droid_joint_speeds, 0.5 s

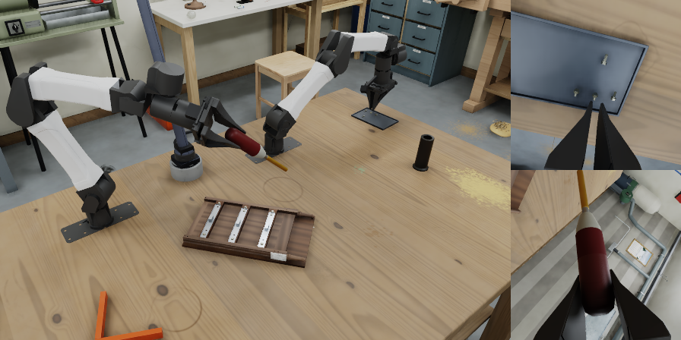R joints 46 -24 120 10 95 43, 322 -10 281, 73 62 -27, -35 69 63, 35. L joints -88 54 46 75 90 7, 82 761 28, 1 8 -100, -100 -9 -1, 10. Camera 1027 -464 782, -67 47 -58, 59 81 -2

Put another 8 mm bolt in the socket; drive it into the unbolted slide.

[0.00, 0.00, 0.00, 0.00, 0.00, 0.00, 0.60, 0.01, 0.02, 0.03, -0.05, 0.00, 0.01, 0.87]
